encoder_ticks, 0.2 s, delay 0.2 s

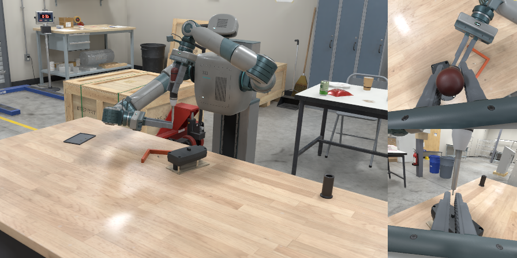R joints 61 16 -51 71 -46 87 -74, 574 64 184, -57 81 -12, 82 57 0, 9. L joints 107 28 -70 109 -84 101 -117, 571 71 343, 33 -12 -94, -35 -94 0, 33. Torso joints 579. Camera 1917 1129 730, -78 -54 -31, -58 81 3
2742,2234,1466,2857,1529,3042,1203,9,3269,2367,1246,3291,1087,3200,717,33,579

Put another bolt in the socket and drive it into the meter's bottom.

2742,2234,1466,2858,1529,3042,1203,10,3343,2417,1218,3313,1160,3182,708,15,580
